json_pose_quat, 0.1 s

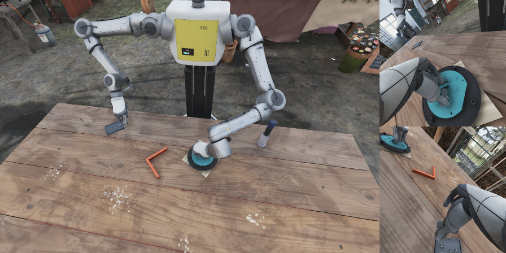R 435 -368 103, 0 1 -100, 94 34 0, 27, tips 15 21 122, 17 81 124, 7 47 80, -11 44 71. L 560 96 31, -6 3 -100, 43 90 0, 5, tips 17 -35 122, 18 -66 123, 7 -47 79, -11 -43 71. Base. Camera 1037 129 870, -62 -12 -78, -17 99 -2
{"right": {"position": [0.435, -0.368, 0.103], "rotation": [0.001, -0.573, -0.819, -0.003], "gripper": 0.027, "thumb": [0.015, 0.021, 0.122], "index": [0.017, 0.081, 0.124], "middle": [0.007, 0.047, 0.080], "ring": [-0.011, 0.044, 0.071]}, "left": {"position": [0.560, 0.096, 0.031], "rotation": [0.034, -0.222, -0.974, -0.007], "gripper": 0.005, "thumb": [0.017, -0.035, 0.122], "index": [0.018, -0.066, 0.123], "middle": [0.007, -0.047, 0.079], "ring": [-0.011, -0.043, 0.071]}, "base": [0.000, 0.000, 0.000]}

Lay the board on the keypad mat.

{"right": {"position": [0.436, -0.368, 0.103], "thumb": [0.015, 0.020, 0.122], "middle": [0.007, 0.047, 0.079]}, "left": {"position": [0.560, 0.097, 0.035], "gripper": 0.006, "index": [0.018, -0.067, 0.123], "middle": [0.007, -0.047, 0.080], "ring": [-0.011, -0.043, 0.070]}}
